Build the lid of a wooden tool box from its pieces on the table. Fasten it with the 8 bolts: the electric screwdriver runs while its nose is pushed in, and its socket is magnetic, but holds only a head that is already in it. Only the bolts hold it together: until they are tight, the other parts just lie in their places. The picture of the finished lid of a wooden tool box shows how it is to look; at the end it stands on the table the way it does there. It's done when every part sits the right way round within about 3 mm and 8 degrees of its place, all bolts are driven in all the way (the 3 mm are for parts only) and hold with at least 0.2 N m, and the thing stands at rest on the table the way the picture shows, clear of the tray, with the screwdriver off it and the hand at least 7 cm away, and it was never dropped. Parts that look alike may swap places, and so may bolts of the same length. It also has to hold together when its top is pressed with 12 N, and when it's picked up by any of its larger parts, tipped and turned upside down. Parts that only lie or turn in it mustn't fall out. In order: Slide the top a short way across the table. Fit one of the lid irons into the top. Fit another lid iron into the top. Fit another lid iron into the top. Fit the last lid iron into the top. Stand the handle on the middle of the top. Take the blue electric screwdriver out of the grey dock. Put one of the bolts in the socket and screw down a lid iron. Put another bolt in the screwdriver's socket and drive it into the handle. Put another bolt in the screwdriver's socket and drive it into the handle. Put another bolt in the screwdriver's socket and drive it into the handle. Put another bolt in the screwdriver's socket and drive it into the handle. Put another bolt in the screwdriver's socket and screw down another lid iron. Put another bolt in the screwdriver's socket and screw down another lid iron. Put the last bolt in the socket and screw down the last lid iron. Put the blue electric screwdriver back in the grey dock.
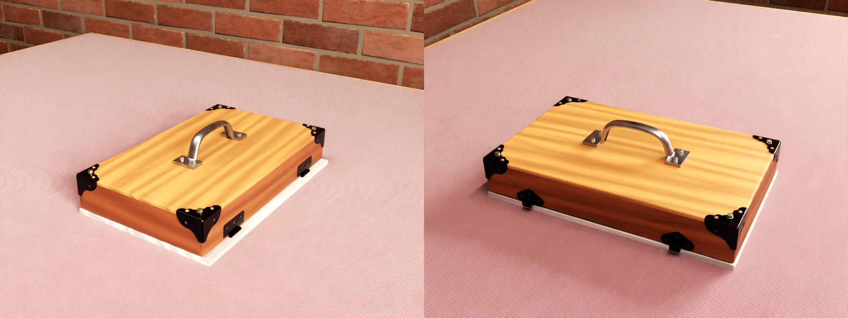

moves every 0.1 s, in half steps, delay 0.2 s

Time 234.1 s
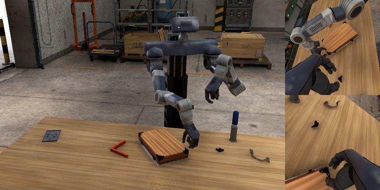C520 R561707610466592518582538458028t515525624i524568625m506568625r490541565l478539559e530664680 L604657651528595510586470542029t515475624i524432626m507431625r490460566l479461560e650653694

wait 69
Rt500499500i500502500m500499500
Rt500492502i499511502m499491494
Rt500478502i497524502m499481478
Rt500469500i493531499m500477460
Rt500471497i493526496m501486459
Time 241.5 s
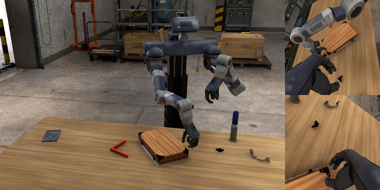C520 R561707610466592518582538458037t515516626i523580628m505558617r490540566l478539559e530664680 L604657651528595510586470542029t515475624i524432626m507431625r490460566l479461560e650653694

Rm501495473
hold
Rm500500496
hold
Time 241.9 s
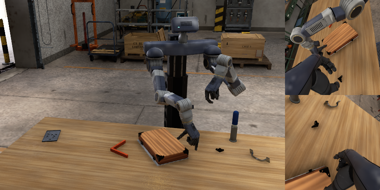C520 R561707610466592518582538458071t515488623i516606624m506544576r490540566l478539559e530664680 L604657651528595510586470542029t515475624i524432626m507431625r490460566l479461560e650653694

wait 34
Rt500512502i499493502 L500500503497500497500
Rt500516501i499488502 L499500501491498495500e510498504
Rt500515499 L497502503485496492500e519494506
Rt500510494i500488496 L499504504480494490500e527490508
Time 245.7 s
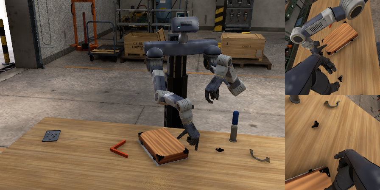C520 R561707610466592518582538458059t515497625i515599626m506544575r490540566l478539559e530664680 L604657651530595508585470543029t515475624i524432626m507431625r490460566l479461560e651653694

Rt501511487i500490492 L500506503475492489500e532488510
Rt501510485i500488485 L499506501472492486500e533486511
Rt501510488i501490486 L499508501471492485500e530480511
Rt500505493i501490490 L497508503468492485500e526484510
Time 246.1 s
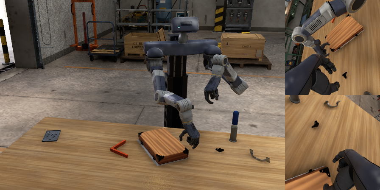C520 R561707610466592518582539458038t516511616i515585620m506544575r490540566l478539559e530664680 L604658651537593495581471551029t515475624i524432626m507431625r490460566l479461560e657650697

Ri501497496 L497510503468492485500
Rt500504499i500498499 L500510500468494485500
Rt500502500i500498499l501500500 L503510497467496486500
Rt500507499i501493498m500500498r500500498l501500499 L505514497465498488500
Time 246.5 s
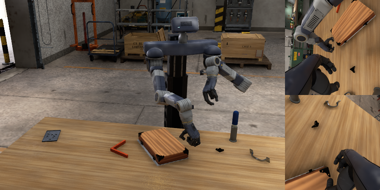C520 R561707610466592518582539458026t516518606i516575608m506544575r490540566l478539559e530664680 L604660650549584477574475562029t515475624i524432626m507431625r490460566l479461560e662649698

Rt501511497i502488496m500500497r500500497l501500497 L507514495467500489500
Rt501514496i502487495m500500497 L510514495465502491500e526516525
R507500504499502499500t502512497i502490497m500500497r500500497l501500497 L514514494467508492500
R523502510496506499500t502515495i502487495m500500497r500500497l501500497 L519512490471514496500
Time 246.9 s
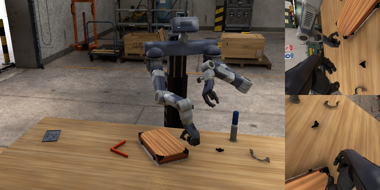C520 R561707610466592518582538458012t517527605i518566605m506544572r490540564l479539558e530664680 L606662648556571457571485569029t515475624i524432626m507431625r490460566l479461560e666652703

R540502515493512496500t501510497i501491498m500500497 L526512486477520501500
R556502518488516492500t502512496i502489497m500500497r500500497l500500498 L532510483485528505500
R569504522487518491500t501509497i501491498m500500497r500501497l500500498 L536504481492532506500
R577506525484522491500t499492505i498507506m500500506r500500504l500500503 L536500481502532507500
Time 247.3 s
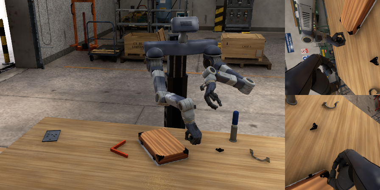C520 R568707612469594516580535451000t518541601i520554601m506544568r490540561l480539554e532669683 L611665644551560438579497561029t515475624i524432626m507431625r490460566l479461560e676658716

R584508529481524491500i497507505m500500506l500500504 L536496478509530508500e547468547
R588508530481524491500m500500506 L537490477515530508500
R587508529481524491500i498503501r500501503l500500502 L536486478522526506500
R580506528481522494500m500500501r500500502l500500502 L531482480526520504500
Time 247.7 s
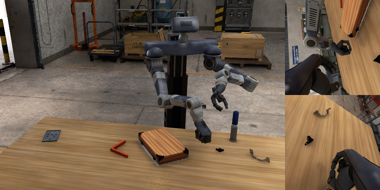C520 R586709617478597509572522434000t518536606i519559608m506544573r490540564l479539557e538677691 L618665639532564430591500541029t515475624i524432626m507431625r490460566l479461560e687653727

R571506526483520495500t500499500m500500501 L526480480530516503500
R564506522484518494500 L523480480533514500500
R555506520486516495500l500500501 L520480480535512497500
R545504516489512498500 L517478483535510497500
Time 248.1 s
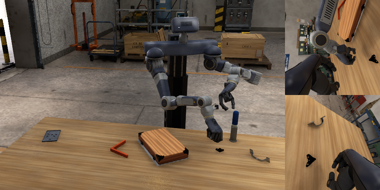C520 R603711622483599499561509421003t517534606i518561608m506543574r490540566l479539559e544680697 L625662634521578440596496527029t515475624i524432626m507431625r490460566l479461560e688642723

R536502514491510498500 L515478484537506495500e472446448
R529502510493508499500e516494503 L515478484536502492500
R517500508496506499500 L513476485535500491500
R507496504 L511478488532500491500
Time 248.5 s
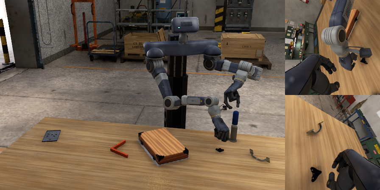C520 R613712625485599492554502416004t517533606i518561608m506543574r490540566l479539560e548681698 L629659631520590462597486518029t515475624i524432626m507431625r490460566l479461560e682630712

L509484490529500491500
L509482490526500491500
L508486491522500493500
L507488493518500495500
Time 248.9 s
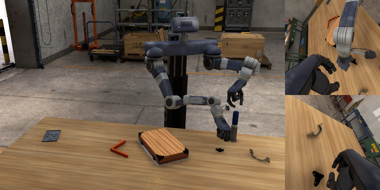C520 R615712626485599491552500415004t517533606i518561608m506543574r490540566l479539560e548680699 L633654629525595484596477514029t515475624i524432626m507431625r490460566l479461560e672621703

L504490496515498495500
L503492497511498494500
L501494499507500495500
hold
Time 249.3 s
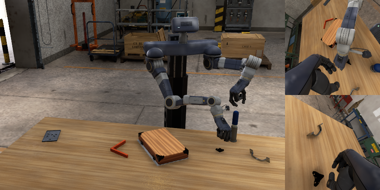C520 R615712625485598491552500415004t517533606i518561608m506543574r490540566l479539560e548680699 L634652627529596498595472511029t515475624i524432626m507431625r490460566l479461560e664617697

hold
hold
hold
L497498503
hold
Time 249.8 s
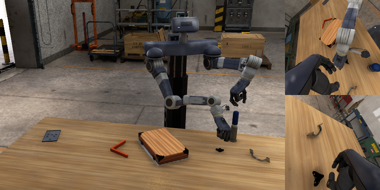C520 R615712626485599491552500415004t517533606i518561608m506543574r490540566l479539560e548680699 L635652627530595500595470510029t515475624i524432626m507431625r490460566l479461560e663617697

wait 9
R497500503
R497514503
R497530503
R497544503
R497550503
R497548503
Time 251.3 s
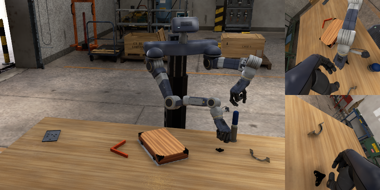C520 R615717626485598491552500415004t517533606i518561608m506543574r490540566l479539560e548681700 L635652627530595500595470510029t515475624i524432626m507431625r490460566l479461560e663617697

R497540503
R499530501
R497524500
R493512499
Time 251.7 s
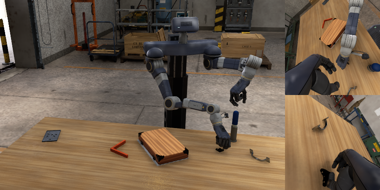C520 R615727626485598491552501415004t517533606i518561608m506543574r490540566l479539560e547682701 L635652627530595500595470510029t515475624i524432626m507431625r490460566l479461560e663617697

R486504498
R484498494
R483498492
R483498492
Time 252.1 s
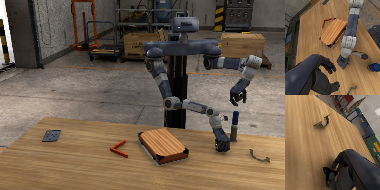C520 R613730625485598491552500415004t517533606i518561608m506543574r490540566l479539560e546683702 L635652627530595500595470510029t515475624i524432626m507431625r490460566l479461560e663617697

R484500494
R486500495
R487500494t500499500i500501500
R491496498504500493500
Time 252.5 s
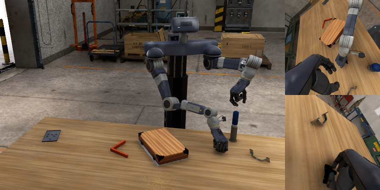C520 R610730623485598491552500415004t517533606i518561608m506543574r490540566l479539560e544684701 L635652627530595500595470510029t515475624i524432626m507431625r490460566l479461560e663617697

R500492503509500484500t500498500i499502500
R502490504510500480500
R502492504510500482500i500501500
R500494503508500488500
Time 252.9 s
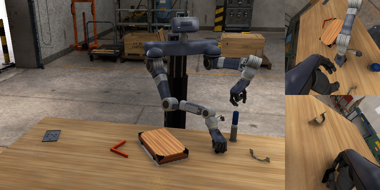C520 R610729623493600496552500415006t517532606i518562608m506543574r490540566l479539560e543685702 L635652627530595500595470510029t515475624i524432626m507431625r490460566l479461560e663617697

hold
hold
hold
hold
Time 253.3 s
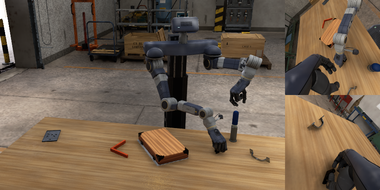C520 R610728623500600500552500415007t517531606i518563608m506543574r490540566l479539560e542685701 L635652627530595500595470510029t515475624i524432626m507431625r490460566l479461560e663617697

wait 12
R497496500500498500500
R497494500500496500500
hold
hold
hold
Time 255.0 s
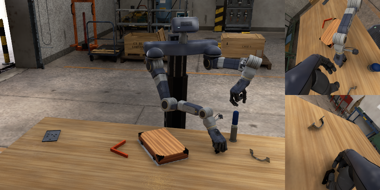C520 R610728623499600500554500416007t517531606i518563608m506543574r490540566l479539560e542685701 L635652627530595500595470510029t515475624i524432626m507431625r490460566l479461560e663617697

hold
Rt500502500i500498500
Rt500505500i500495500
hold
Ri500495500
Ri501495500
Rt500501500i501495500
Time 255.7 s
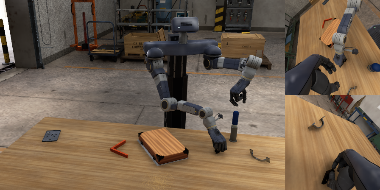C520 R610728623500600500554500416000t517536606i518558608m506543574r490540566l479539560e542685701 L635652627530595500595470510029t515475624i524432626m507431625r490460566l479461560e663617697

Rt500501500i501494499
Rt500502500
Rt500503500
Rt500504500
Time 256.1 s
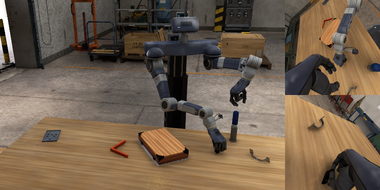C520 R610728623500600500554500416000t517537606i519552608m506543574r490540566l479539560e542685701 L635652627530595500595470510029t515475624i524432626m507431625r490460566l479461560e663617697

Rt500501499
Rt501501498i501497498m500500497r500501498l500501498
Rr500500497l501500497
Rt501503498i501496498m500500497l501500497
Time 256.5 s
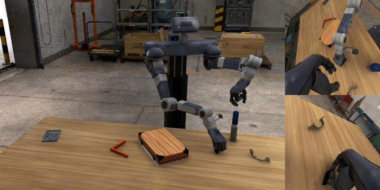C520 R610728623499600500554500416000t517538606i519552608m506543574r490540566l479539559e542685701 L635652627530595500595470510029t515475624i524432626m507431625r490460566l479461560e663617697

Rt500503499i500497499m500500497r500500497l501500498
Rm500500497r500500497l500500498
Rm500500497l500500498
Rm500500497r500501498l500501498
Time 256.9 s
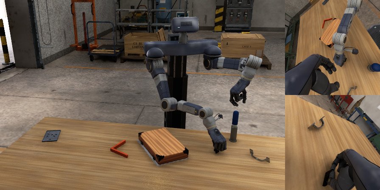C520 R610728623499600500554500416000t517538606i520550607m506544569r490540562l479539556e542685701 L635652627530595500595470510029t515475624i524432626m507431625r490460566l479461560e663617697

hold
Rr500501499
Rr500501499
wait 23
R499490501
R499472501
R499454501
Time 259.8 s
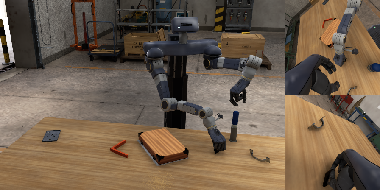C520 R610728623499600500554500416000t517538606i520550608m506544567r490542559l479540554e542684701 L635652627530595500595470510029t515475624i524432626m507431625r490460566l479461560e663617697

R497442500m500501500
R497432500
R497422500
R497420500
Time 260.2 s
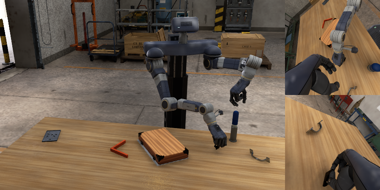C520 R610718623500600500554500416000t517538606i520550608m506544566r490542559l479540554e543683699 L635652627530595500595470510029t515475624i524432626m507431625r490460566l479461560e663617697

R499422501
R499428504
R499436504
R499444501
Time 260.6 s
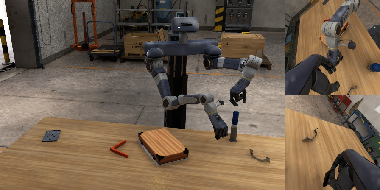C520 R610701623500600500554500416000t517538606i520550608m506544566r490542559l479540554e545678695 L635652627530595500595470510029t515475624i524432626m507431625r490460566l479461560e663617697

R499452501
R499462501
R499472501
R499480501
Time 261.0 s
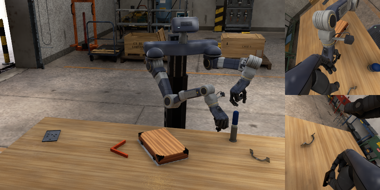C520 R610690623500600500554500416000t517539606i520550608m506544566r490542559l479540554e547674692 L635652627530595500595470510029t515475624i524432626m507431625r490460566l479461560e663617697

hold
hold
hold
hold
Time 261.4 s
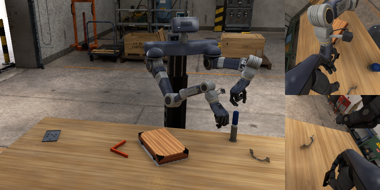C520 R610686623499600500554500416000t517539606i520550608m506544566r490542559l479540554e547673692 L635652627530595500595470510029t515475624i524432626m507431625r490460566l479461560e663617697

hold
R496498502
R490494499500498500500e490496494
R483488495500494500500
R474480490499492499500e476490482
R465476488499490499500
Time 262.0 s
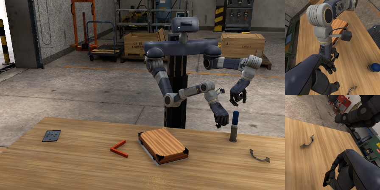C520 R609685622499600500556500417000t517539606i520550608m506544566r490542559l479540554e546672691 L635652627530595500595470510029t515475624i524432626m507431625r490460566l479461560e663617697

R455472487500486500500e462484474
R448468489501482499500e450480469
R439468491501478499500e442480469
R430468494500476500500e433480473
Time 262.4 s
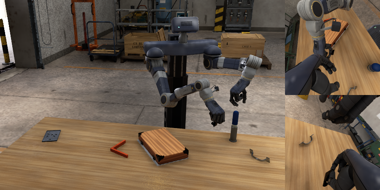C520 R600680619500600500564500423000t517539606i520550608m506544566r490542559l479540554e537670685 L635652627530595500595470510029t515475624i524432626m507431625r490460566l479461560e663617697

R423470499500472500500t501502500i501497498e425480476
R418474507500468500500e418480481
R415482518503466500500e410484490
R412490526501464499500t501503499i500496498e405484498
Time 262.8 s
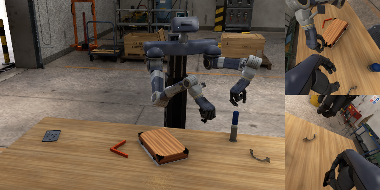C520 R584674618500600499579500438000t518538606i520550607m506544567r490542559l479540554e521666681 L635652627530595500595470510029t515475624i524432626m507431625r490460566l479461560e663617697

R410498538500460500500e403488510
R409506548500458500500e402490520
R411514557503458500500i500497498e402492528
R414520566503458500500e406492537
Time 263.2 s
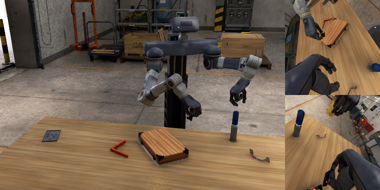C520 R565673626500600499593500463000t518538607i520550608m506544567r490542559l479540554e499664683 L635652627530595500595470510029t515475624i524432626m507431625r490460566l479461560e663617697

R419522573501458501500e412492545
R424526579501460501500e418492550
R433528585501462499500e422492554
R438526587501464499500e430490558
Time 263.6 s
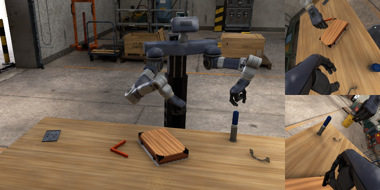C520 R547678641499600499600501494000t518538607i519550608m506544567r490542559l479540554e479663693 L634652627530595500595470510029t515475624i524432626m507431625r490460566l479461560e663617697

R445522585503468500500e439486556
R454520585501470501500e446486554
R462518581501474501500e455486551
R469512574501478501500e462484549
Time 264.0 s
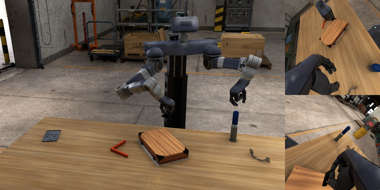C520 R534684659500600500598500518000t518538607i519550608m506544567r490542559l479540554e465661706 L634652627530595500595470510029t515475624i524432626m507431625r490460566l479461560e663617697

R474508568501480501500e468482541
R479506559500484500500e474484535
R487504547500488500500e480486528
R492502536501490501500
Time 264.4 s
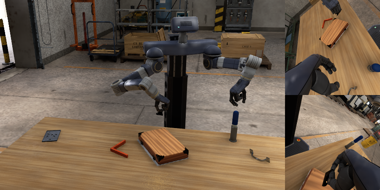C520 R528686674500600500595500533000t518538607i519550608m506544567r490542559l479540554e457658716 L635652627530595500595470510029t515475624i524432626m507431625r490460566l479461560e663617697

R494502524503494500500e492492512
R496500513
hold
hold
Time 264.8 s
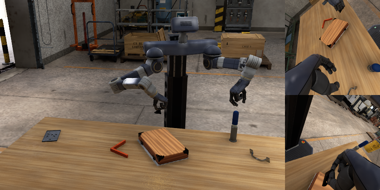C520 R527687679500600500593499537000t518538607i519550608m506544567r490542559l479540554e455656720 L634652627530595500595470510029t515475624i524432626m507431625r490460566l479461560e663617697

Rt500503499
hold
hold
hold
hold
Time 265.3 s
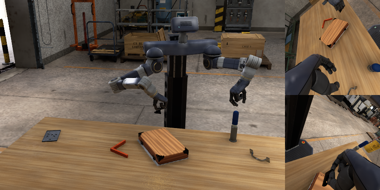C520 R527686679500600501593499537000t518538607i519550608m506544567r490542559l479540554e455656720 L634652627530595500595470510029t515475624i524432626m507431625r490460566l479461560e663617697

R501510501
R501528501
R502540504499500501500
R502542504
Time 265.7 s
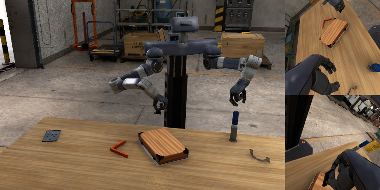C520 R527689679500600501593499537000t518538607i519550608m506544567r490542559l479540554e455657721 L634652627530595500595470510029t515475624i524432626m507431625r490460566l479461560e663617697

R502536504t500503498
R500528503
R500518503
hold
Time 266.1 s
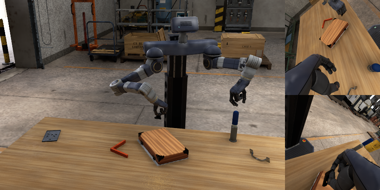C520 R527698679500600500593500537000t517538606i519550608m506544567r490542559l479540554e456662723 L634652627530595500595470510029t515475624i524432626m507431625r490460566l479461560e663617697

R501500501
hold
hold
hold
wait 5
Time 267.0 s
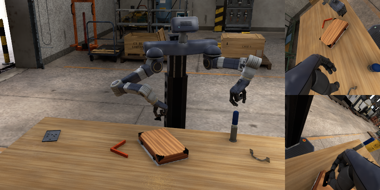C520 R527699680500600500593500537000t517538606i519550608m506544567r490542559l479540554e456662723 L634652627530595500595470510029t515475624i524432626m507431625r490460566l479461560e663617697

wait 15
R497508506e497498503
R495522512
R494534519
R493542523499500499500
R494544519
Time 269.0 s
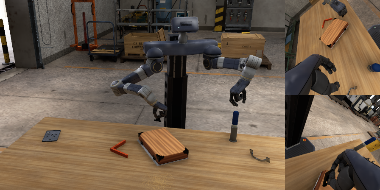C520 R526703681500600500593500537000t517538606i519550608m506544567r490542559l479540554e456664727 L634652627530595500595470510029t515475624i524432626m507431625r490460566l479461560e663617697

R496544513
R497542506
R500538503e504508504
R501532499
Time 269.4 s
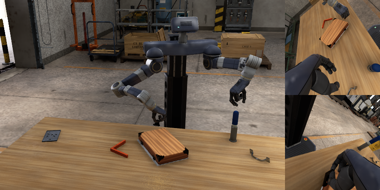C520 R525713684500600500593500537000t517538606i519550608m506544567r490542559l479540554e458669732 L634652627530595500595470510029t515475624i524432626m507431625r490460566l479461560e663617697

R501526496
R506516487
R513506477
R515500468
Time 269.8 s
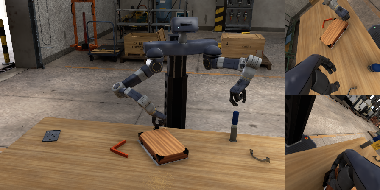C520 R525719682500600500593500537000t517538606i519550608m506544567r490542559l479540554e459670732 L634652627530595500595470510029t515475624i524432626m507431625r490460566l479461560e663617697

R517498466
R514498467
R514500464
R515500465
